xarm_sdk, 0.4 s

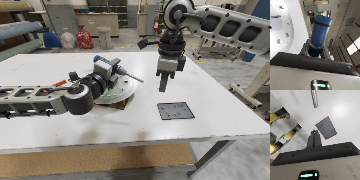R 415 -122 168, 0 0 -100, 93 -38 0, 2. L 524 41 205, 93 -37 -1, -11 -31 95, 34. Base. Head -4 38. Camera 126 -6 389, 79 -6 -62, -7 -100 0
right.set_servo_cartesian([414.5, -122.3, 167.8, 179.8, -0.2, 67.8])
right.set_gripper_position(13)
left.set_servo_cartesian([523.5, 41.3, 204.6, 90.9, -19.0, 68.2])
left.set_gripper_position(262)
base.move(0.0, 0.0, 0.0)
head.move(-4.1, 38.1)

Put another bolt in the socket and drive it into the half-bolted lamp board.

right.set_servo_cartesian([414.4, -122.3, 168.1, 179.8, -0.2, 67.8])
right.set_gripper_position(2)
left.set_servo_cartesian([491.4, 13.2, 195.9, 90.5, -14.0, 67.6])
left.set_gripper_position(0)
